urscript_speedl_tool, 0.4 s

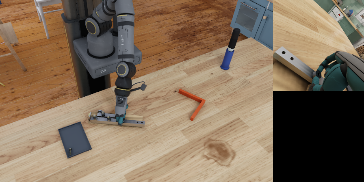R -48 820 663, 0 100 0, -27 0 -96, 5, tips 14 27 90, 16 52 91, 6 37 55. Base. Camera 846, 1 70 72, 100 -1 0

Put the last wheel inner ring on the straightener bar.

speedl(in_tool([-0.001, 0.001, 0.003, 0.00, 0.00, 0.00]), a=5)
rq_move(236)
set_thumb([-0.001, -0.007, 0.003])
set_index([-0.001, 0.009, 0.002])
set_middle([0.000, 0.000, 0.000])
set_base([0.000, 0.000, 0.000])
